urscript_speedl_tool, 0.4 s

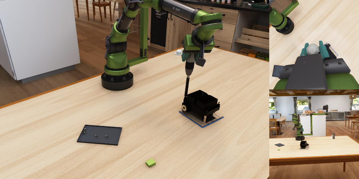R 212 308 827, -6 74 67, 100 1 8, 35. Camera 553, 0 48 88, 100 0 0

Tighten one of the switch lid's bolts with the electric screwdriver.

speedl(in_tool([0.000, 0.002, 0.000, 0.00, 0.00, 0.00]), a=5)
rq_move(254)
